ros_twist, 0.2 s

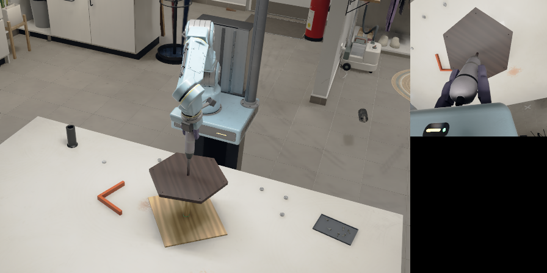R 595 162 375, -28 5 -96, 17 99 0, 34. Base. Camera 1853 623 1266, -79 -27 -56, -36 93 6

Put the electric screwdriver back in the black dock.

twist: {linear: {x: -0.031, y: -0.007, z: 0.009}, angular: {x: 0.02, y: -0.17, z: 0.00}}
gripper: {position: 0.000}
cmd_vel: {linear: {x: 0.000, y: 0.000}, angular: {z: 0.00}}
